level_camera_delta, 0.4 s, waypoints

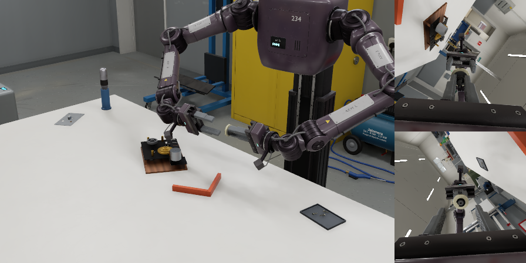R 50 658 1554, 78 0 -62, 31 87 39, 59. L 114 658 1505, -78 2 62, -33 -86 -39, 15. Base. Camera 842, 0 40 92, 100 1 0

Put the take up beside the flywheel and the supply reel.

R500500500500500500500 L498499503500499502485 B500500500
